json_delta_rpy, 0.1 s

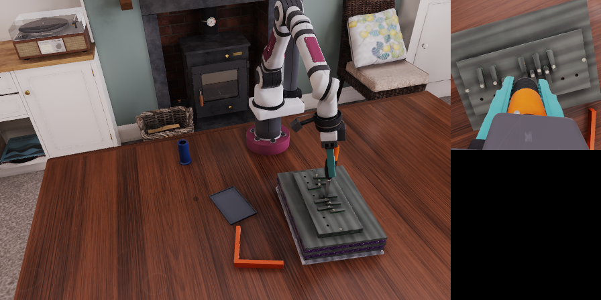R 434 28 957, 8 16 -98, 89 -45 0, 30. Camera 1127 -416 1604, -79 17 -59, 25 97 -5

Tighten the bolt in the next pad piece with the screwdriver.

{"arm": {"position": {"x": -0.2, "y": 0.3, "z": -0.1}, "grip": 0.00}}
